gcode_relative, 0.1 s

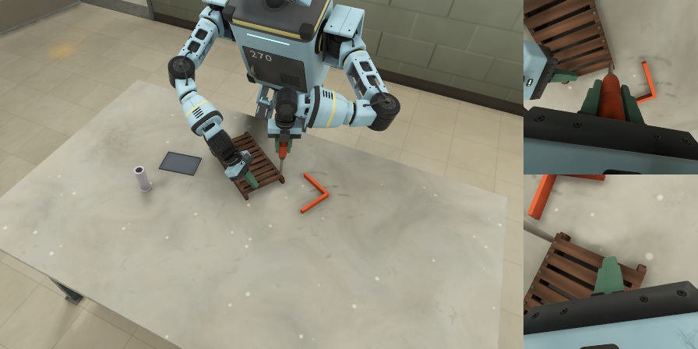R 535 126 41, 0 61 -79, 100 0 0, 0. L 442 194 175, 1 -1 -100, -42 91 -1, 29. Base. Camera 1301 524 1118, -58 -28 -76, -43 90 0

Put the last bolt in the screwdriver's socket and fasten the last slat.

T2 G91 G1 X0.0 Y0.0 Z0.0 A0.0 B0.0 C0.0 S0.2
